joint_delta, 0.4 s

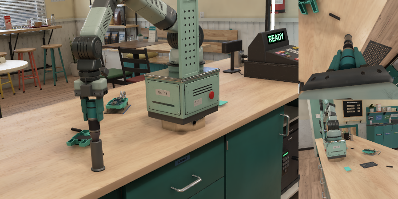R joints -79 50 27 86 -27 50 -5, -58 522 184, 0 0 -100, -87 -50 0, 36. Camera -1038 1251 552, 68 -69 -26, -72 -69 -5

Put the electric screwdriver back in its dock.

R499506497502497492501464
